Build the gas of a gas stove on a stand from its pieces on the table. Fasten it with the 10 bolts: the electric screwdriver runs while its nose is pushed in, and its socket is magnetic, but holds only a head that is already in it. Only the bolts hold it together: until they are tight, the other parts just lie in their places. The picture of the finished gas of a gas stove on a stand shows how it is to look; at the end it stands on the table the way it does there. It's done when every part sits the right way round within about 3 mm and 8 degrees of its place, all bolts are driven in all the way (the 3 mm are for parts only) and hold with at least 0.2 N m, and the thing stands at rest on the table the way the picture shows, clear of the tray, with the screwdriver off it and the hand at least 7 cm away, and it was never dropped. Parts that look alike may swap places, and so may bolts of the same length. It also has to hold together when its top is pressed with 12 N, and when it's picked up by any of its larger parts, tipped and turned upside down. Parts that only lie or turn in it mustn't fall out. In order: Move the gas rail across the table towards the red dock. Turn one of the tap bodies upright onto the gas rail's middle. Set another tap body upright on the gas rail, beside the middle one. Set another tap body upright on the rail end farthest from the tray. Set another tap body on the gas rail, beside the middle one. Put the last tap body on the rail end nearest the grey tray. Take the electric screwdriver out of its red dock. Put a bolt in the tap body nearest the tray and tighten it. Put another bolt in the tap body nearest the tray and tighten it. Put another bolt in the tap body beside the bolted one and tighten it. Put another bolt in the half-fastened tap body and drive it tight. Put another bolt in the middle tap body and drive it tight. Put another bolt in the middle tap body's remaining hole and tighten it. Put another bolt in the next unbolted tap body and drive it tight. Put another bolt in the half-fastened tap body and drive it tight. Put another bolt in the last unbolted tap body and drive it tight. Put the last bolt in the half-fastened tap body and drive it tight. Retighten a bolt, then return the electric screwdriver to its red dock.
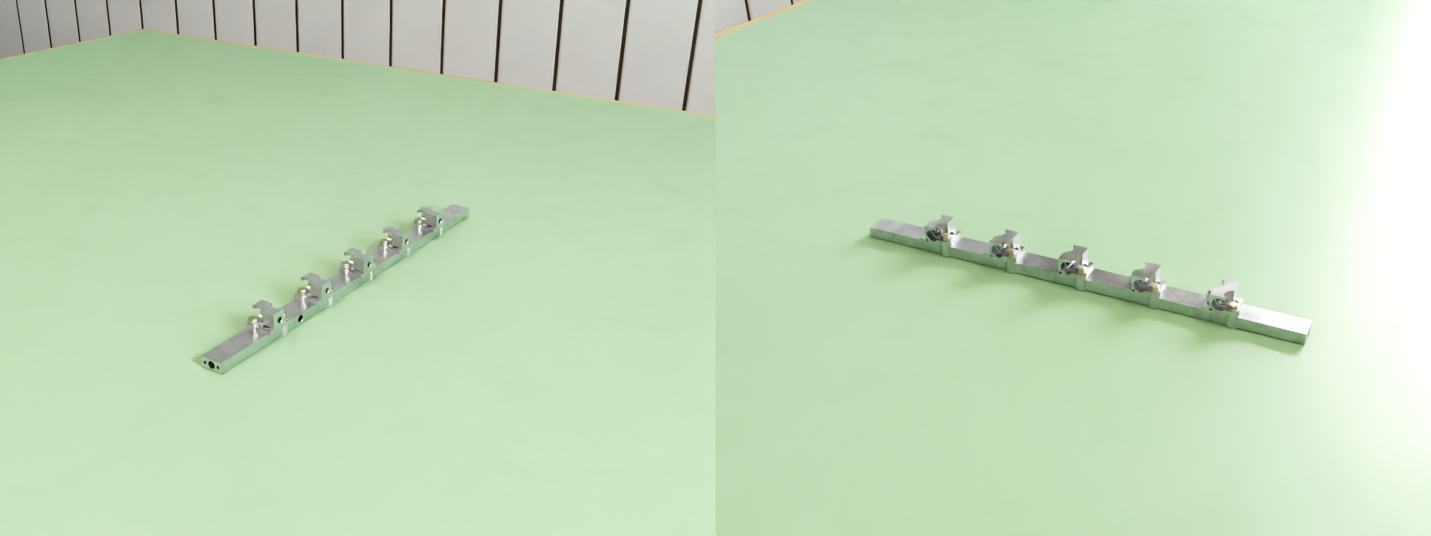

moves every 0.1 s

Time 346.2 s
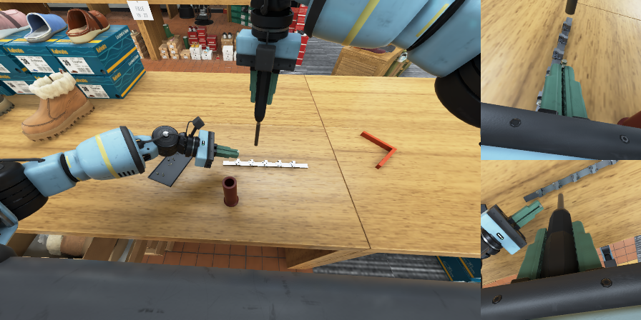C553 R513556337499600499598501478028e575519293 L501604336595531508507503400002e392571282

L537496502498498483500
L525498501499499491500
L513499500
L505501500500500499500
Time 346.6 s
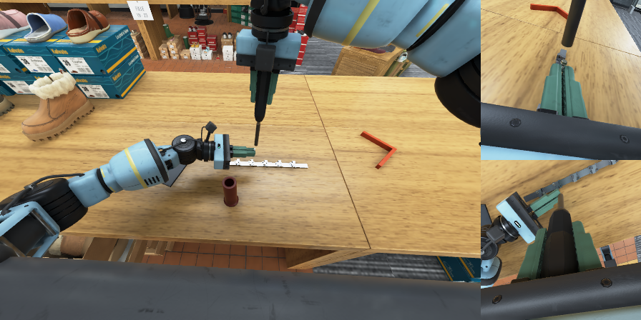C553 R513556337499600499598501478028e575519293 L513603336598515509509500400002e401582282

hold
hold
hold
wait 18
R500500500
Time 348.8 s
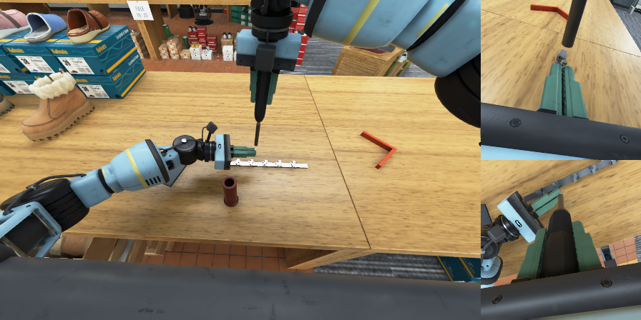C553 R513556337499600499598501478028e575519293 L513603336598515509509500400002e401583282

R500504499
R500508499
R499509499
R499508499
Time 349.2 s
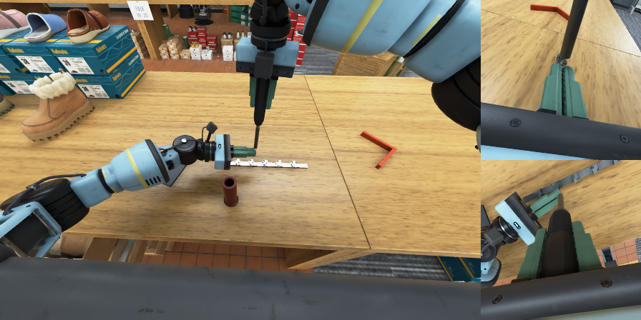C553 R513560337499600499598501478028e575520293 L513603336598515509509500400002e401583282

R499506499
R500505499
R500505499
R501506499 L500497500500500499500e499498502
